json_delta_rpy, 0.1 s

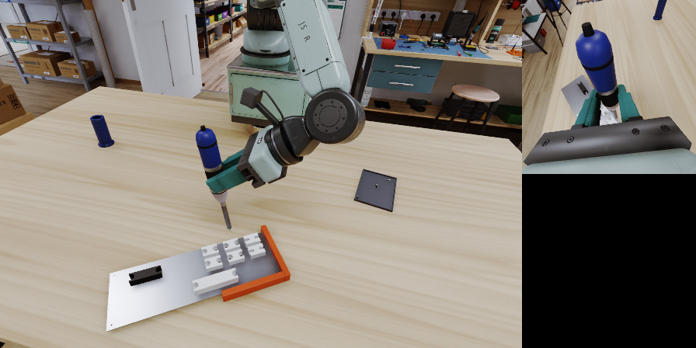R 539 10 941, 4 -79 -61, -100 -5 0, 32. Camera 897 161 1247, -77 -16 -61, -23 97 3

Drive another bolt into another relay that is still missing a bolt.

{"arm": {"position": {"x": 13.0, "y": -5.2, "z": 0.4}, "rotation": {"roll": -2.5, "pitch": -0.3, "yaw": 2.7}, "grip": 0.00}}
